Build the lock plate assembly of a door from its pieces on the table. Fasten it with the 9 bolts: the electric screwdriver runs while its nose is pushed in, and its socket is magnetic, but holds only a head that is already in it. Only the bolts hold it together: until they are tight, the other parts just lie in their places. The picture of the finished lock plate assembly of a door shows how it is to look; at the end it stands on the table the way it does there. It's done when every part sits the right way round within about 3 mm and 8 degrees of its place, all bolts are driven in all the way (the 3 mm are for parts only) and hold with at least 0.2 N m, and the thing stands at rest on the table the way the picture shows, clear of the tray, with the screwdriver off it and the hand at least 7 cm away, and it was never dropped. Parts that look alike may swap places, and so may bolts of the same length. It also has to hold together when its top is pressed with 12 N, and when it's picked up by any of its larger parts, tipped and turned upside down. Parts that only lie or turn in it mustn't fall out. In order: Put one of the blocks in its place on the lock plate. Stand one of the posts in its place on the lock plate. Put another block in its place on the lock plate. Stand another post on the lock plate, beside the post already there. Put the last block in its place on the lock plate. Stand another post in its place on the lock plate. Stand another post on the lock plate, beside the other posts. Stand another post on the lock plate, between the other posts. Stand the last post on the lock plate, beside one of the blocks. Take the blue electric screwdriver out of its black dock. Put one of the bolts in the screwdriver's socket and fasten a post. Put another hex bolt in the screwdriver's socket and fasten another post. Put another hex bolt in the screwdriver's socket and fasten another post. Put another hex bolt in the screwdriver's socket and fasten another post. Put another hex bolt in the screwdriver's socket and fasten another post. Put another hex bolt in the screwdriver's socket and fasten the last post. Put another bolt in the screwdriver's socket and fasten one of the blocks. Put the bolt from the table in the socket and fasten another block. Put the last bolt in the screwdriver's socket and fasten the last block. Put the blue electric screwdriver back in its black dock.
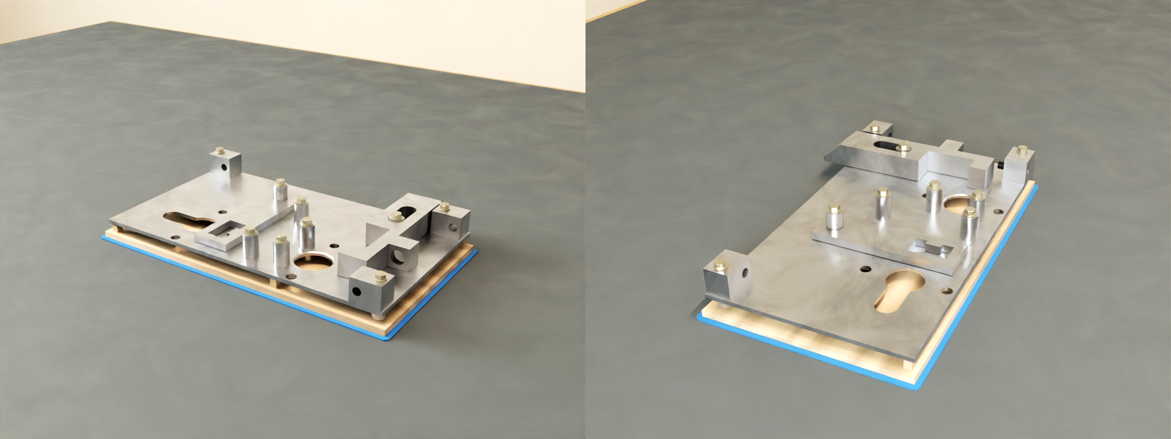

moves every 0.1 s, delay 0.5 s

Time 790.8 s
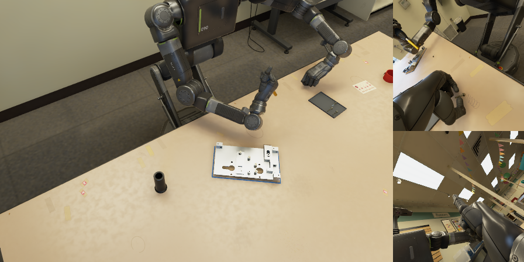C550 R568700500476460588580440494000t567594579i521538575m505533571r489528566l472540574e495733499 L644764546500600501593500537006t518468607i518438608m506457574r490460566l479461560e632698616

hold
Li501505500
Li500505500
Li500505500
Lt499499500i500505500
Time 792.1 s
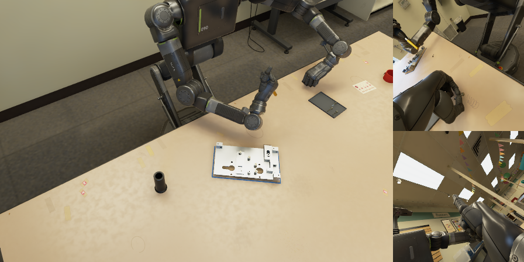C550 R568700500476460588580440494000t567594579i521538575m505533571r489528566l472540574e495733499 L644764546500600501593500537000t518462607i519447609m506457574r490460566l479461560e632699616

Lr500499498
Lr500499498
Lm500500499l500500499
Lt501498499
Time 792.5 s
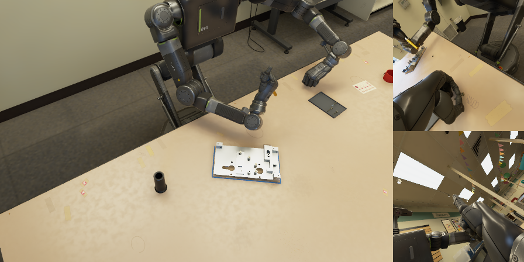C550 R568700500476460588580440494000t567594579i521538575m505533571r489528566l472540574e495733499 L644765546500600501593500537000t517463606i519448608m506457571r490460563l478461557e632699615

hold
hold
hold
L499500501
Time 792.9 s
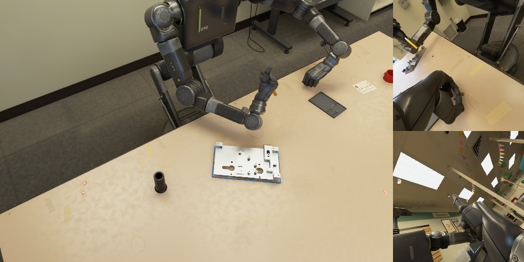C550 R568700500476460588580440494000t567594579i521538575m505533571r489528566l472540574e495733499 L644765546500600501593500537000t517462606i519448608m506457569r490459561l479460555e632699615

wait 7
Le482537497
hold
L499499503
L499496502500500499500t500498500
L499494501
L499492501r500500501l500500501
